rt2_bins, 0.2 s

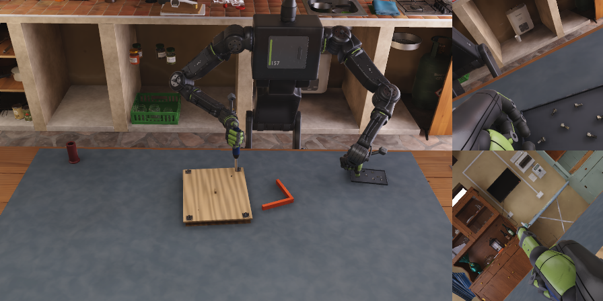R 428 -162 225, 64 77 -1, 76 -64 11, 0, tips 65 95 80, 22 45 71, 5 44 73, -11 41 73, -29 45 71. L 383 289 20, -5 21 -98, 100 7 -4, 0, tips 17 -36 106, 18 -58 108, 6 -43 74, -9 -40 66, -21 -39 59. Base. Camera 1916 -252 1201, -82 0 -57, 0 100 1

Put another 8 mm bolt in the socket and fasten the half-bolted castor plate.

0 128 128 128 128 128 128 255 128 128 128 128 128 128 128 128 128 128 128 128 128 128 128 128 129 125 128 129 126 255 128 128 128 128 128 128 128 128 128 128 128 128 128 128 128 128 128 128
